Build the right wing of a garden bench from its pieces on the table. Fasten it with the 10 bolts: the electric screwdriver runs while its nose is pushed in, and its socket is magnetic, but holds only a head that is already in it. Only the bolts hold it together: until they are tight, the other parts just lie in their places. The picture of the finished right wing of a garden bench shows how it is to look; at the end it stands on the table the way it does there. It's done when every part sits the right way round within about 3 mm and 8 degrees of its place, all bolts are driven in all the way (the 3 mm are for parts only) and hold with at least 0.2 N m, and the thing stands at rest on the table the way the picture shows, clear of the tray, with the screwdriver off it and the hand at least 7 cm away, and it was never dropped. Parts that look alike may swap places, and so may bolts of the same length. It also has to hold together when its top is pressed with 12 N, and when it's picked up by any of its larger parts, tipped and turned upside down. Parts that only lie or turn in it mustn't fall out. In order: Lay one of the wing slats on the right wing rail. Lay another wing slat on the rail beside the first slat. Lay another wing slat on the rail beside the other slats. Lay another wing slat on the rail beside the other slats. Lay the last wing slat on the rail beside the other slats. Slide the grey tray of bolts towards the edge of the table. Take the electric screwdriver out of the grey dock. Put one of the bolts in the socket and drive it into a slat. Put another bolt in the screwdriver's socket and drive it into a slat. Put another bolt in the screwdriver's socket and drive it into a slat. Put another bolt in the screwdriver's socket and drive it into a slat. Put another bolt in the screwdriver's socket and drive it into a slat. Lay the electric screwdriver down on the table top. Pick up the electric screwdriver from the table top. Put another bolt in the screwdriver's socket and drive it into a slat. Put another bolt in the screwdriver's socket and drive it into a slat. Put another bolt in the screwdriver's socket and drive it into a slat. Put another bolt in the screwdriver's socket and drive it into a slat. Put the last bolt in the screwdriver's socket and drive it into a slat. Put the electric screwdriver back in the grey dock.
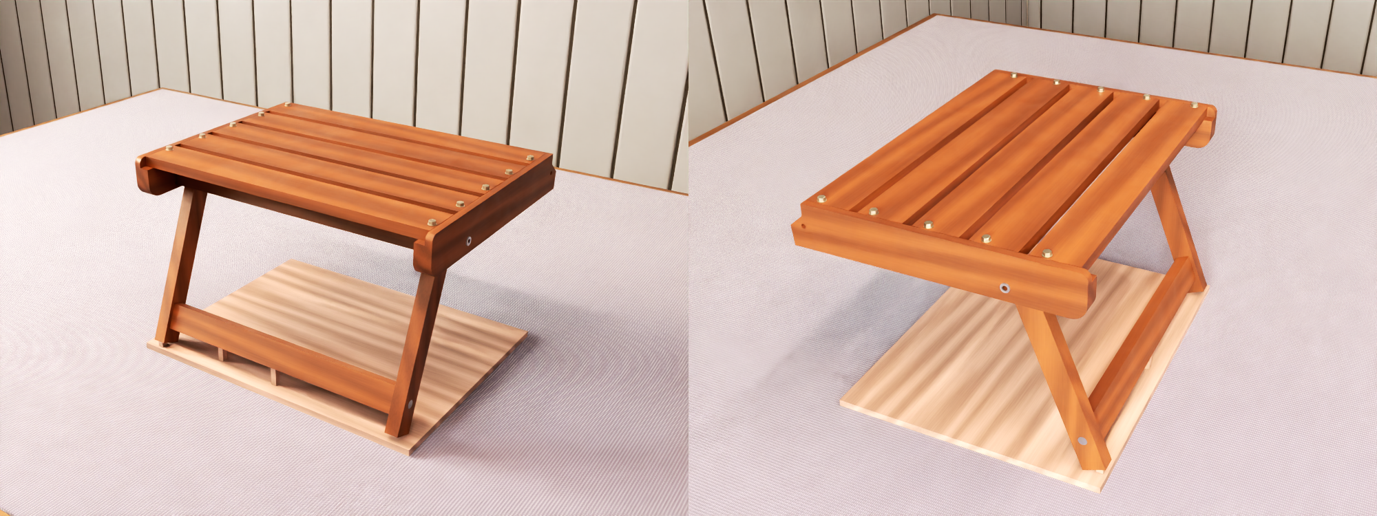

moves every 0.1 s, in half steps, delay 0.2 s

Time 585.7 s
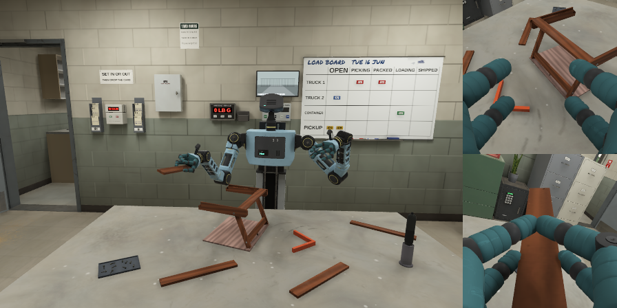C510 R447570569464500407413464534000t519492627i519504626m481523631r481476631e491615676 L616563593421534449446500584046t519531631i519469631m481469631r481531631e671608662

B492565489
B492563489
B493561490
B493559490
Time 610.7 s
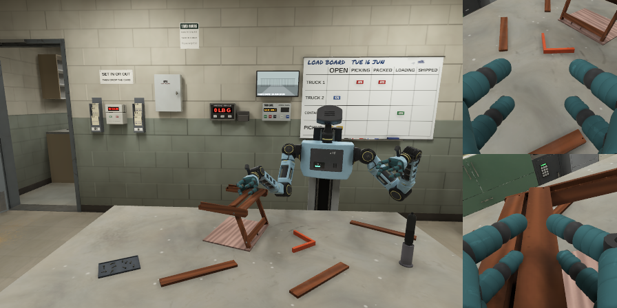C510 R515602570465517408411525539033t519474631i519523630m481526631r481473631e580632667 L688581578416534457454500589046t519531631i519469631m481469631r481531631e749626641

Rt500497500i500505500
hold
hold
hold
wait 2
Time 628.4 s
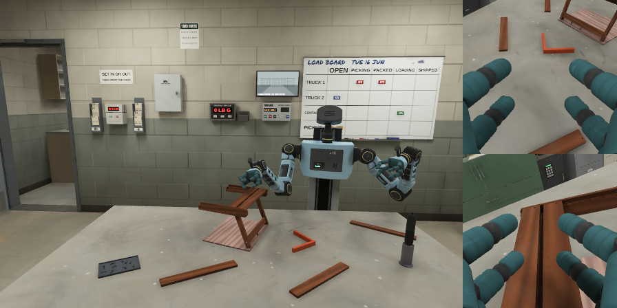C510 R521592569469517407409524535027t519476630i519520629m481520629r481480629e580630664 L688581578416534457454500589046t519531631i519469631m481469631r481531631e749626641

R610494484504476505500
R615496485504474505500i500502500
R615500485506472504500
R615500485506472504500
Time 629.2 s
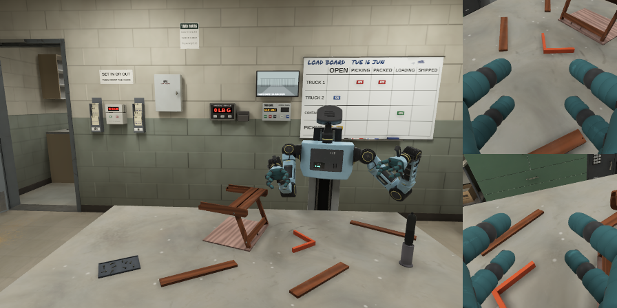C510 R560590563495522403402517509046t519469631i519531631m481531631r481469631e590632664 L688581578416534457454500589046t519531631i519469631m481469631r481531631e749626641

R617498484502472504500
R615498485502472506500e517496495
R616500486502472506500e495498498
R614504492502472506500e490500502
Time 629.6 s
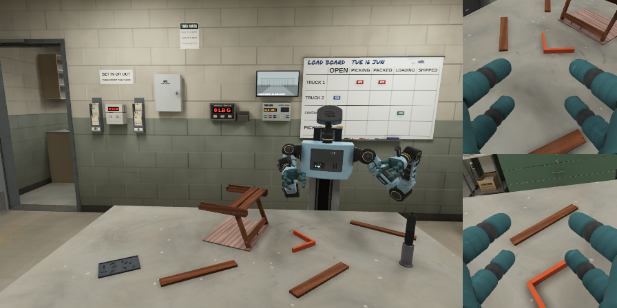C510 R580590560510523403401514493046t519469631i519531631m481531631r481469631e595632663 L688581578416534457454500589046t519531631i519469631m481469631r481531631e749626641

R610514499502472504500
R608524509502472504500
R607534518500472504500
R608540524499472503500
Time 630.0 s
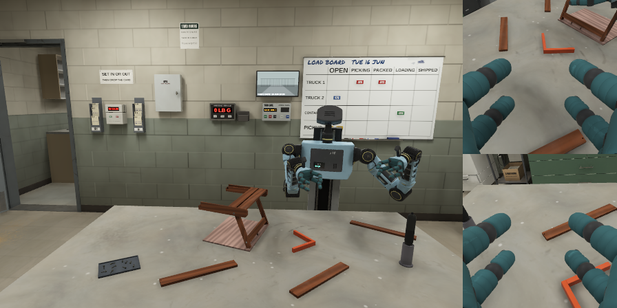C510 R597592558522525406403512480046t519469631i519531631m481531631r481469631e594632663 L688581578416534457454500589046t519531631i519469631m481469631r481531631e749626641

R605544528499472503500
R604546530499472503500e514522533
R604548530500472504500e491520530
R606548530500472504500e483516527
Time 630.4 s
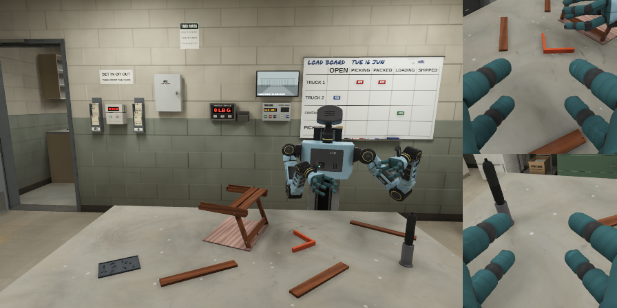C510 R619600563538525411407509463046t519469631i519531631m481531631r481469631e599636669 L688581578416534457454500589046t519531631i519469631m481469631r481531631e749626641

R606550530499472503500
R604550530499472503500
R604550532497472503500
R604550532497472503500
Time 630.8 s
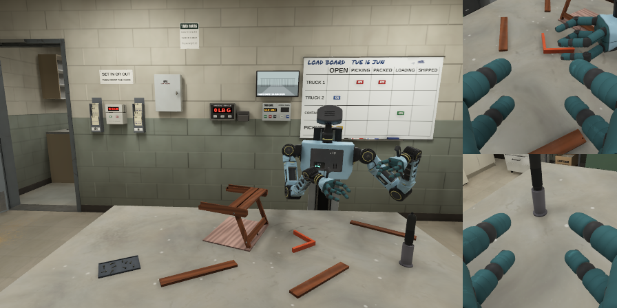C510 R637608568551526418414507449046t519469631i519531631m481531631r481469631e598639674 L688581578416534457454500589046t519531631i519469631m481469631r481531631e749626641

R604550532496472502500e501506513
R604548530496472502500e486502502
R604550530496474502500
R601552529496474502500
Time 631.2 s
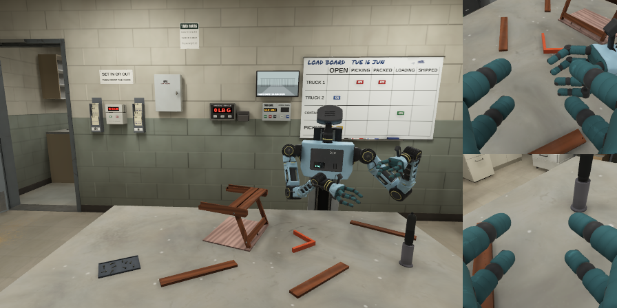C510 R656617573563525426423504436046t519469631i519531631m481531631r481469631e599640677 L688581578416534457454500589046t519531631i519469631m481469631r481531631e749626641

R598552528496474502500
R590554523496476502500e501494487
R576556516496480502500e486488478
R559560506496486502500
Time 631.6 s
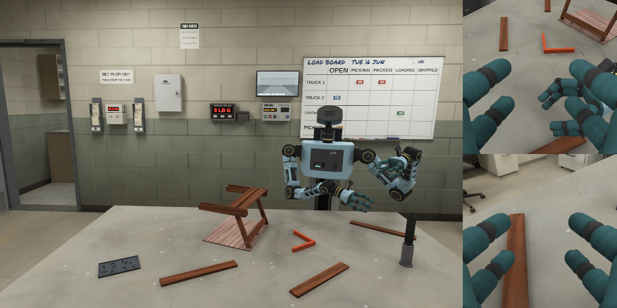C510 R673626577573524436434502425046t519469631i519531631m481531631r481469631e600640676 L688581578416534457454500589046t519531631i519469631m481469631r481531631e749626641

R539558499498492501500
R524552496
R514538496
R506524498
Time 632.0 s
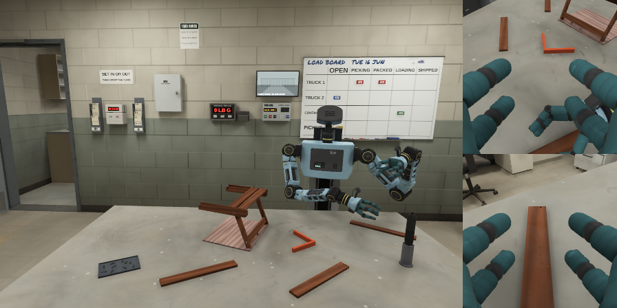C510 R682636578576524440438500421046t519469631i519531631m481531631r481469631e599639674 L688581578416534457454500589046t519531631i519469631m481469631r481531631e749626641

hold
R500504500
hold
hold
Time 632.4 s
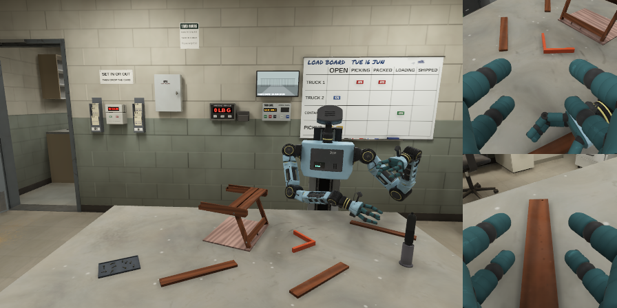C510 R683639577577524440438501421046t519469631i519531631m481531631r481469631e600639673 L688581578416534457454500589046t519531631i519469631m481469631r481531631e749626641

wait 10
R499500503
R499506503
R499516503500498500500
R502528504
R502536504
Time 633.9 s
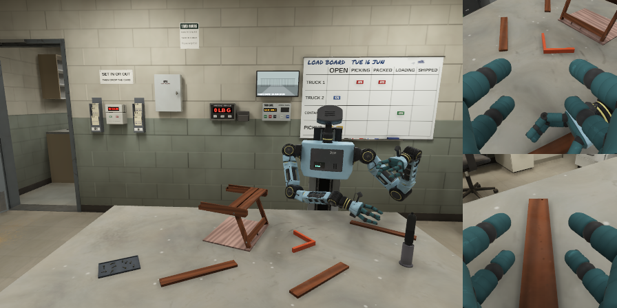C510 R683640577577524440438500421046t519469631i519531631m481531631r481469631e600638673 L688581578416534457454500589046t519531631i519469631m481469631r481531631e749626641

R500538504
R497532503
R499522503
R499514503
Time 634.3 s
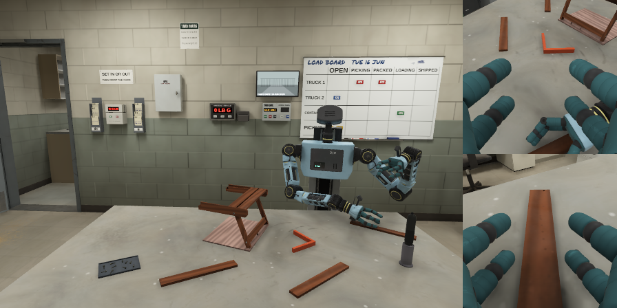C510 R683646577577524441439501421046t519469631i519531631m481531631r481469631e599639673 L688581578416534457454500589046t519531631i519469631m481469631r481531631e749626641

hold
hold
hold
hold
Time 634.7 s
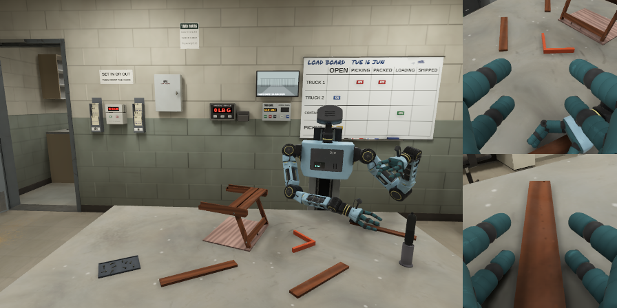C510 R683649577577524441439501421046t519469631i519531631m481531631r481469631e599639673 L688581578416534457454500589046t519531631i519469631m481469631r481531631e749626641

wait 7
R499502503
R499504503
R499506503
hold
hold
hold
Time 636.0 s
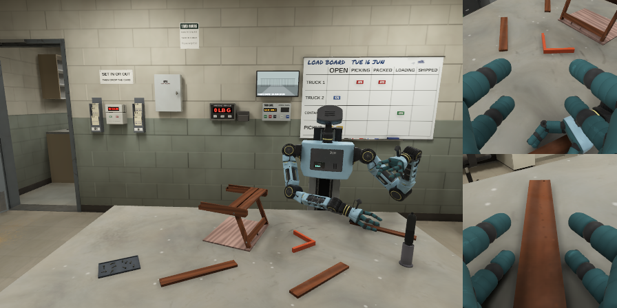C510 R683649577577524441439500421046t519469631i519531631m481531631r481469631e599639673 L688581578416534457454500589046t519531631i519469631m481469631r481531631e749626641

hold
Rt500511500i500489500m500489500r500511500
Rt500512500i500488500m500488500r500512500
Rt500513500i500488500m500488500r500512500
Rt500506500i500495500r500507500
Rt500504500i500495500m500498499r500501499
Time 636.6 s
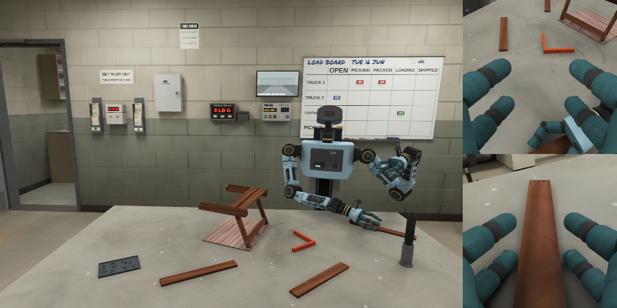C510 R683649577577524441439500421028t519478631i519523631m481526632r481474632e599639673 L688581578416534457454500589046t519531631i519469631m481469631r481531631e749626641

Rt500504498i500493498m500489497r500511497
Rt500510496i500484494m500479493r500520493
Rt500514493i500478489m500471488r500528488
Ri500482491r500527489
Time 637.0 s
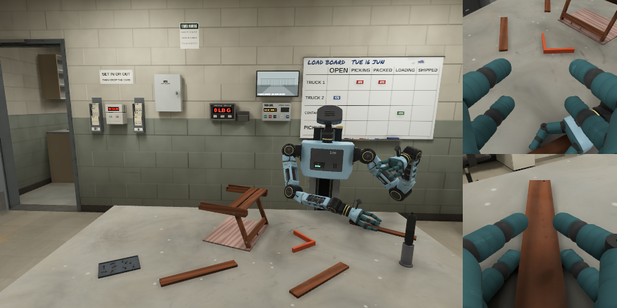C510 R683649577577524441439500421015t519485631i519516631m481526632r481476632e599639673 L688581578416534457454500589046t519531631i519469631m481469631r481531631e749626641

Rt500505497i500491495m500473489r500525489
Rt500503499i500495498m500474491r500524491
Rt500502499i500496498m500475491r500523491
hold
Ri500496498m500476491
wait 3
R499504503
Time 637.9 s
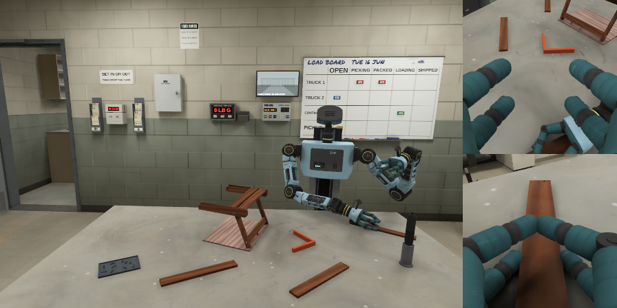C510 R683649577577524441439500421000t519492627i519504626m481525632r481477631e599639673 L688581578416534457454500589046t519531631i519469631m481469631r481531631e749626641

hold
Rm500475491
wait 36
Re511504506
hold
hold
hold
hold
hold
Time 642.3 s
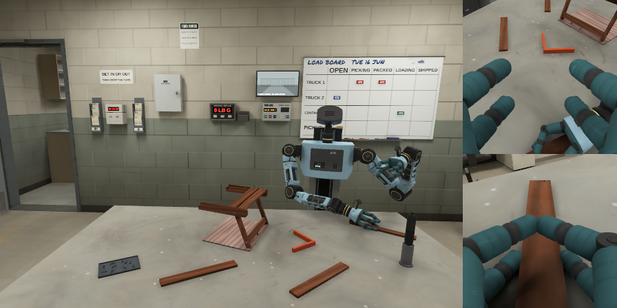C510 R683649577577524441439500421000t519492627i519504626m481525632r481477631e600639674 L688581578416534457454500589046t519531631i519469631m481469631r481531631e749626641

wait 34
R499502503
hold
hold
R499500503
R499498503
R499496503503500501500
R499492503
R499486503
R499476503e495496493
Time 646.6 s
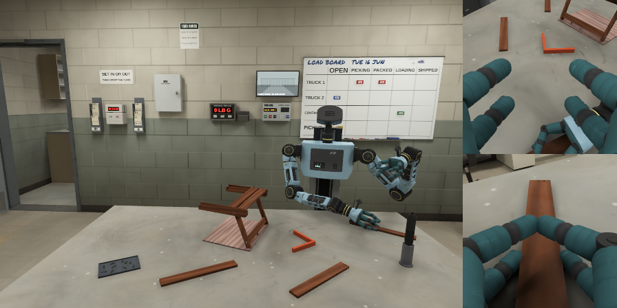C510 R683649577577525441439501421000t519492627i519504626m481525632r481477631e600639674 L688581578416534457454500589046t519531631i519469631m481469631r481531631e749626641

R499468503m500476491e486494486
R493460503
R482450503500504500500
R462446503500508500500
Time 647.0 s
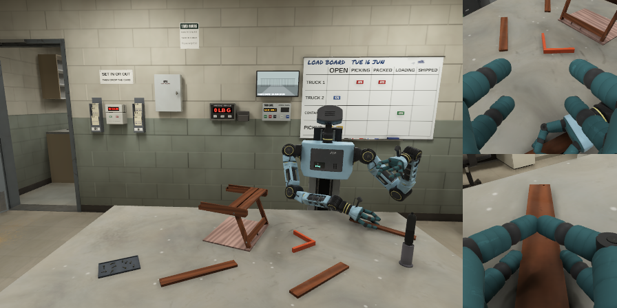C510 R683645577577525441439501421000t519492627i519504626m481525631r481477631e599639673 L688581578416534457454500589046t519531631i519469631m481469631r481531631e749626641

R440448501502514499500
R416450501504518498500
R397454502503522497500
R388454501503524497500
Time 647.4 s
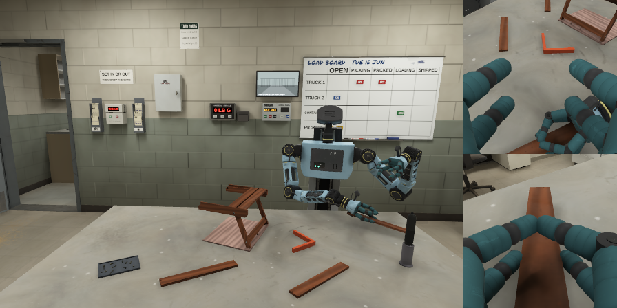C510 R676636577574526437435501424000t519492627i519504626m481525631r481477631e596640676 L688581578416534457454500589046t519531631i519469631m481469631r481531631e749626641

R384456503505526496500
R382456502506528498500
R382456502506528498500
R381458500504528498500e469504519
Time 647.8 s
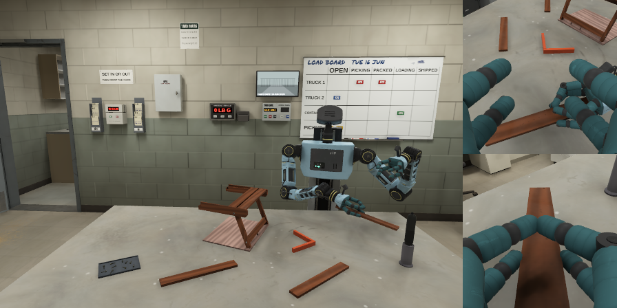C510 R657629577565526428425505434000t519492627i519504626m481525631r481477631e591643682 L688581578416534457454500589046t519531631i519469631m481469631r481531631e749626641

R383458499503528497500
R383458499503528497500
R383458501502526495500
R382458504500526496500
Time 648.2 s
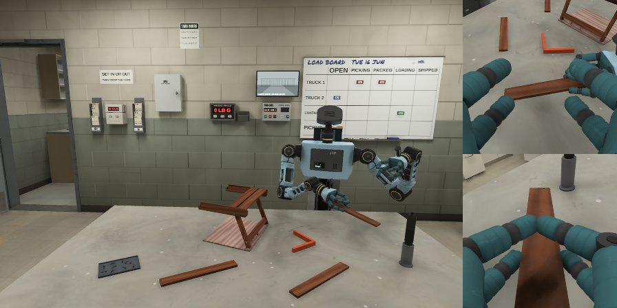C510 R640622577554528421417507445000t519492627i519504626m481525631r481477631e587643684 L688581578416534457454500589046t519531631i519469631m481469631r481531631e749626641

R382460504500526496500
R382460502500528496500
R382460502500528496500
R382458502500528496500
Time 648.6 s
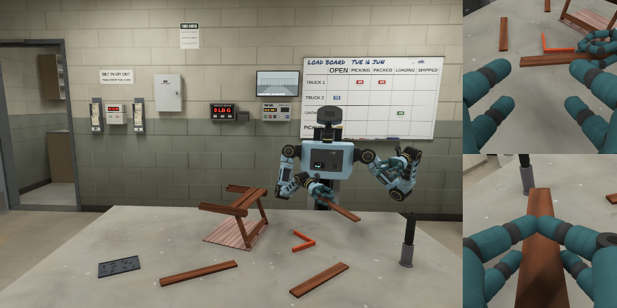C510 R617615577541527413409510461000t519492627i519504626m481525631r481477631e582643687 L688581578416534457454500589046t519531631i519469631m481469631r481531631e749626641

R382458502500528496500
R381458500500528496500e469486489
R381458500500528496500
R381456500500526494500
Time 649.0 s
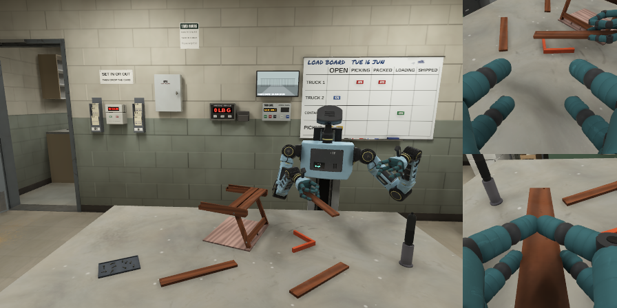C510 R597608577527527408404513476000t519492627i519504626m481525631r481477631e578642686 L688581578416534457454500589046t519531631i519469631m481469631r481531631e749626641

R382458502498526494500
R382456502498528494500
R383456501498528494500
R383456501498528494500
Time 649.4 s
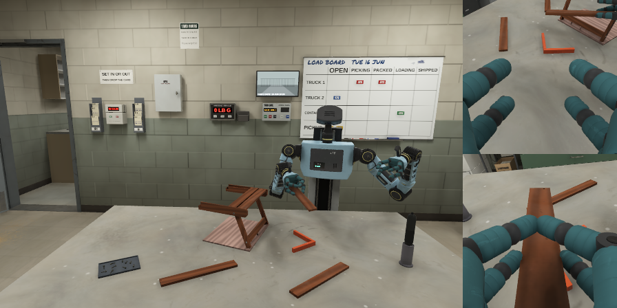C510 R576601576514526404402516490000t519492627i519504626m481525631r481477631e572639684 L688581578416534457454500589046t519531631i519469631m481469631r481531631e749626641

R383458501498528494500
R383460501496528495500
R383462501496528495500
R383470501496526495500
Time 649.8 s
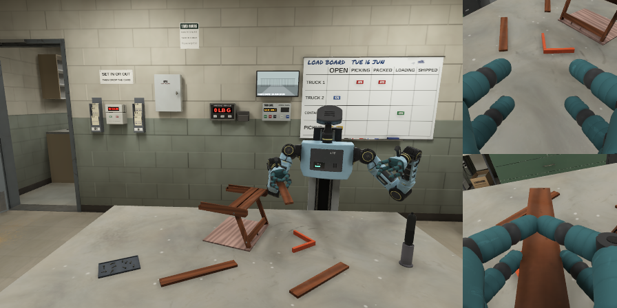C510 R556594576499525403402520506000t519492627i519504626m481525631r481477631e568635680 L688581578416534457454500589046t519531631i519469631m481469631r481531631e749626641

R382478502496526495500e470476486
R381486500496528495500
R381492500494528496500
R383498501494526496500
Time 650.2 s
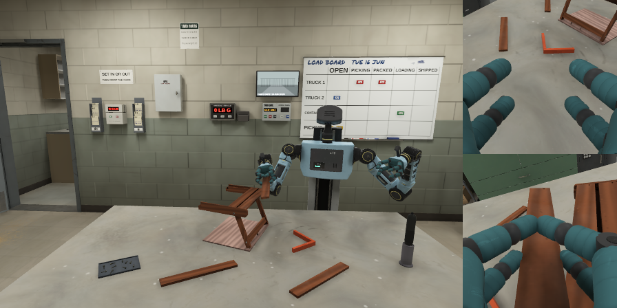C510 R538589576487524404404523518000t519492627i519504626m481525631r481477631e565632677 L688581578416534457454500589046t519531631i519469631m481469631r481531631e749626641

R388504501494526496500
R401510502495522498500
R421518503495518498500
R445526503497512499500
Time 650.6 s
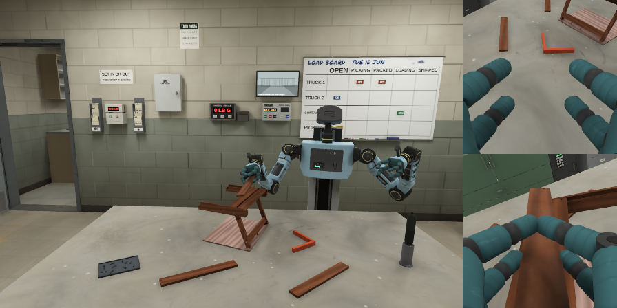C510 R515589575472521406410527533000t519492627i519504626m481525631r481477631e560628675 L688581578416534457454500589046t519531631i519469631m481469631r481531631e749626641

R468532502497508499500
R486530502
R494524502
hold
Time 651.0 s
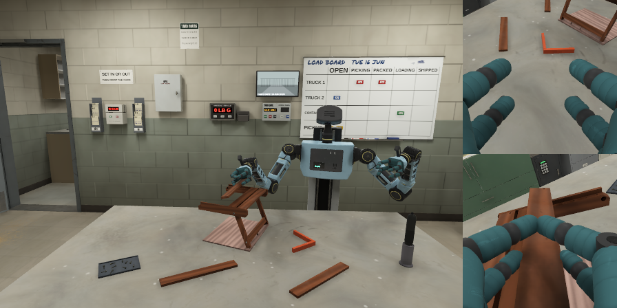C510 R506593575466520408412528539000t519492627i519504626m481525631r481477631e561629676 L687581578416534457454500589046t519531631i519469631m481469631r481531631e749626641

hold
R501500502
hold
hold
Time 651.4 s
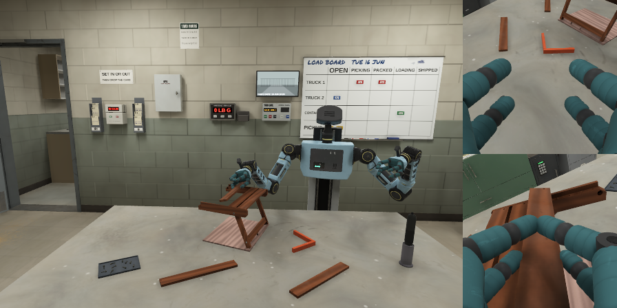C510 R506596575465520408412528539000t519492627i519504626m481525631r481477631e561629676 L687581578416534457454500589046t519531631i519469631m481469631r481531631e749626641

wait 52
R501500502
R500504500501502502500
R501508497
R501514497502502504500
R501516497502502504500
R501516497
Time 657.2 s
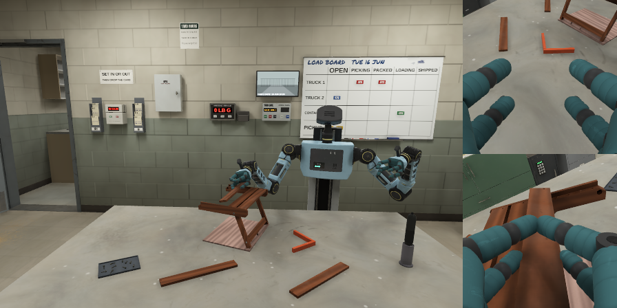C510 R506597575464520409413527540000t519492627i519504626m481525631r481477631e562630676 L687581578416534457454500589046t519531631i519469631m481469631r481531631e749626641

R502514499
R500512500
R500506500
R499502498
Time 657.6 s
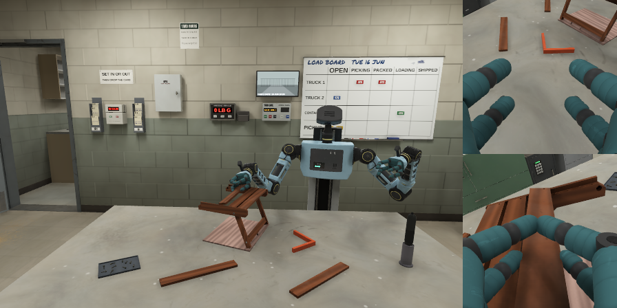C510 R506600574463520409412526541000t519492627i519504626m481525631r481477631e562631677 L687581578416534457454500589046t519531631i519469631m481469631r481531631e749626641

R499500498t500504499i500495498m500477492r500522492
R497498499t500503500i500497499m500479493r500520493
Rr500519493
Ri500498500m500479493r500519494
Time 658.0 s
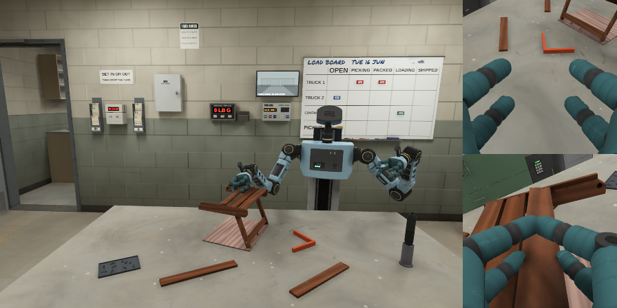C510 R506600574463520409412526541000t519493626i519503625m481521631r481480630e563631677 L687581578416534457454500589046t519531631i519469631m481469631r481531631e749626641

R499500498t500491504i500513506m500494500r500504501
Rr500505500
Rr500494503
Rm500504502
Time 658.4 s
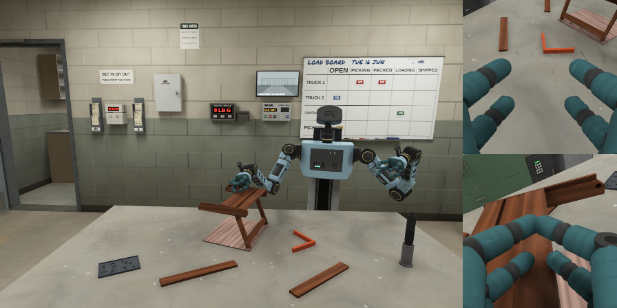C510 R505600573464520409412526541001t519490629i519507628m481511629r481490629e562630676 L687581578416534457454500589046t519531631i519469631m481469631r481531631e749626641

Rt500499500
hold
Rm500501500r500499500
hold
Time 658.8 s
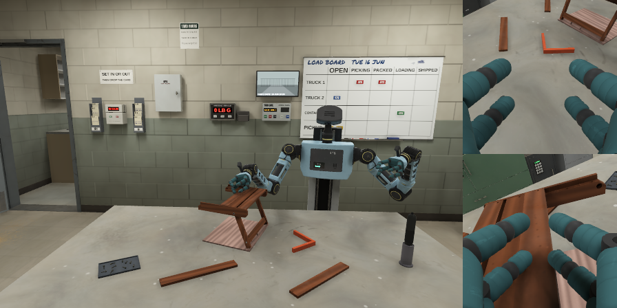C510 R505600573464520409412526541015t519484631i519515631m481515631r481485631e562630676 L688581578416534457454500589046t519531631i519469631m481469631r481531631e749626641

hold
hold
R500498500
hold
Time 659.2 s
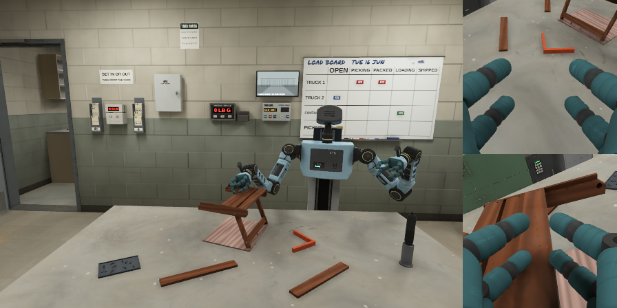C510 R505600573463520409412526541015t519484631i519515631m481516631r481484631e562630676 L688581578416534457454500589046t519531631i519469631m481469631r481531631e749626641

hold
hold
hold
hold
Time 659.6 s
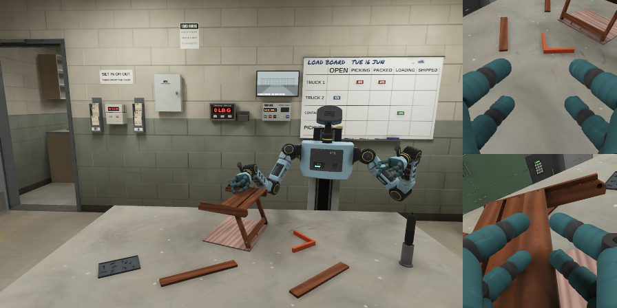C510 R505600573463520409412526541015t519484631i519515631m481516631r481484631e562630676 L688581578416534457454500589046t519531631i519469631m481469631r481531631e749626641

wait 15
R500500500
hold
R500498500
hold
hold
hold
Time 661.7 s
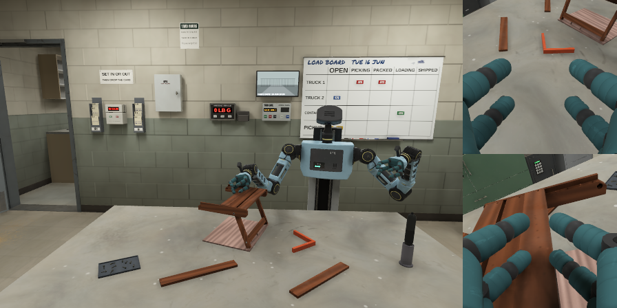C510 R505600573463520409412526541015t519484631i519515631m481516631r481484631e562630676 L688581578416534457454500589046t519531631i519469631m481469631r481531631e749626641

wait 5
R498500501
hold
hold
R501498502
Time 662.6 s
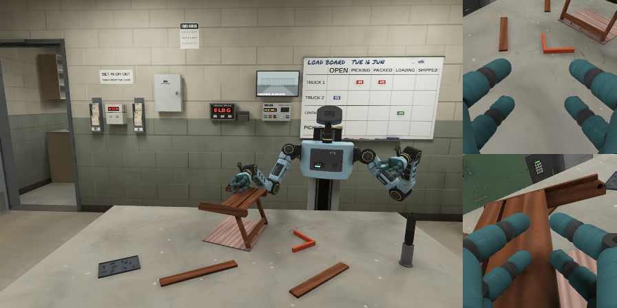C510 R505600573463520409412526541015t519484631i519515631m481516631r481484631e562630676 L688581578416534457454500589046t519531631i519469631m481469631r481531631e749626641

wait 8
R500498500
hold
hold
hold
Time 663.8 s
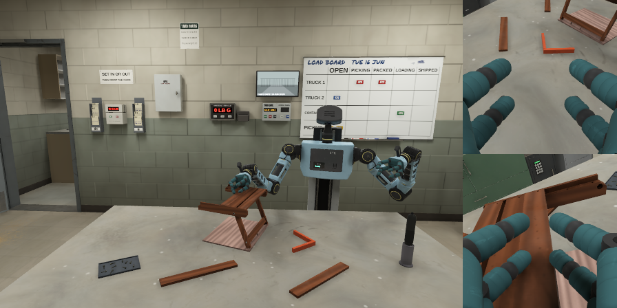C510 R505600572463520409412526541015t519484631i519515631m481516631r481484631e562630676 L688581578416534457454500589046t519531631i519469631m481469631r481531631e749626641

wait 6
R499500503
R501502502498500501500
R499504503e494500507
R501504502
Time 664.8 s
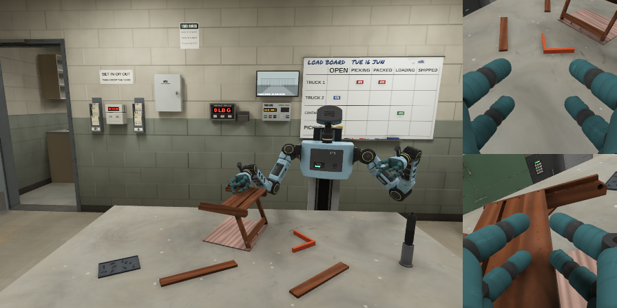C510 R505600572463520409412526541015t519484631i519515631m481516631r481484631e562630676 L688581578416534457454500589046t519531631i519469631m481469631r481531631e749626641

R498506501498500501500
R498506501
R500506500496498502500
R501506502
